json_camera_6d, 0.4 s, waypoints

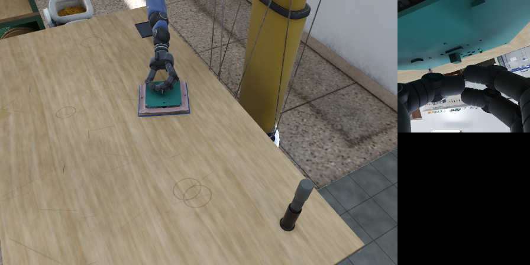R -156 -180 1309, 4 95 -32, 94 -15 -32, 0, tips 0 -10 159, 15 9 160, -15 8 160. Base. Camera 1696, 1 -66 -75
{"arm": {"position": [-0.156, -0.180, 1.309], "rotation": [0.348, 0.288, 0.892, 0.937, -0.148, -0.318], "gripper": 0.000, "thumb": [0.000, -0.010, 0.159], "index": [0.015, 0.009, 0.160], "middle": [-0.015, 0.008, 0.160]}, "base": [0.000, 0.000, 0.000]}

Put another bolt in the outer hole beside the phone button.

{"arm": {"position": [-0.150, -0.177, 1.304], "rotation": [0.327, 0.154, 0.932, 0.943, -0.118, -0.312], "gripper": 0.000, "thumb": [0.000, -0.009, 0.157], "index": [0.015, 0.007, 0.159], "middle": [-0.015, 0.007, 0.160]}, "base": [0.000, 0.000, 0.000]}
